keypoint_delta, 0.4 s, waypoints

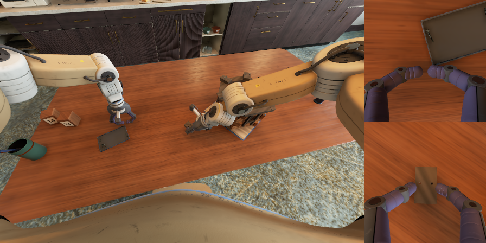R 45 519 328, -35 87 35, 71 0 71, 27, tips 0 -21 145, 0 22 146. L -297 527 353, -12 99 -4, -95 -13 -29, 6, tips 0 12 130, 0 -11 130. Base. Head 0 55. Camera 585, 0 82 57, 100 0 0

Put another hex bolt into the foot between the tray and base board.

R498500501510500508490500488t500525488i500462481 L498500500496499499504501501t500500500i500500500 B502542601 E501500
